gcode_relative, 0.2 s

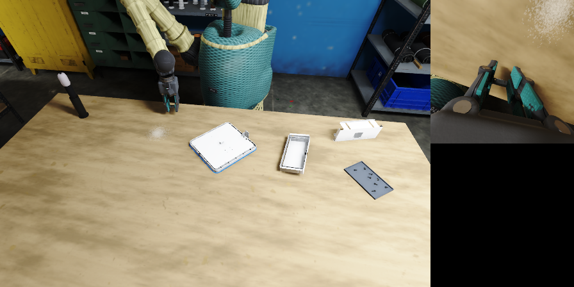R 511 -30 49, -1 0 -100, 54 -84 0, 30. Base. Camera 1157 635 750, -57 -37 -73, -54 84 -1

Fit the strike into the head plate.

G91 G1 X-0.1 Y1.0 Z-0.2 A-0.1 B-0.4 C0.5 S22.5
M100 (base) -41.5 -0.1 0.1
